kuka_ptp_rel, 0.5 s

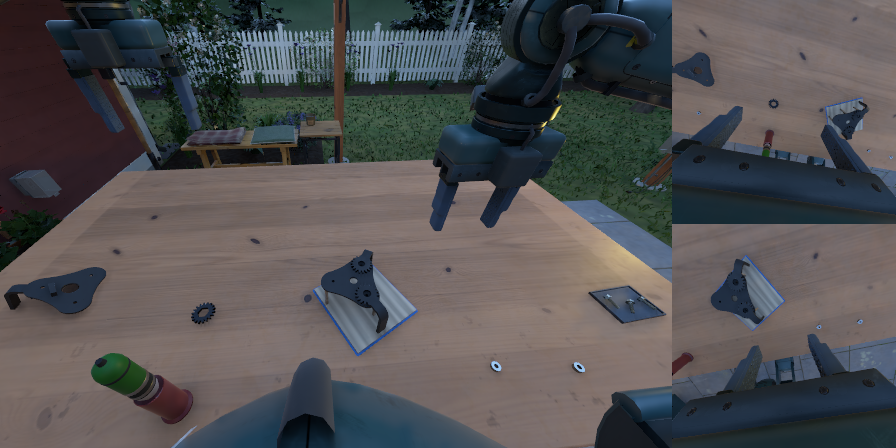R joints 118 54 -89 120 -64 101 -112, 350 -204 294, -1 -1 -100, 0 -100 1, 65. L joints 115 34 -85 67 -78 115 -144, 521 245 380, 0 0 -100, 0 -100 0, 110. Torso joints 328. Base. Head -5 41. Camera 113 -7 504, 75 -6 -66, -8 -100 0

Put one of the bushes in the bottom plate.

R: PTP_REL {A1 -8.34, A2 15.84, A3 -6.67, A4 12.04, A5 -12.86, A6 -6.94, A7 -6.24}
R: GRIP(34.3)
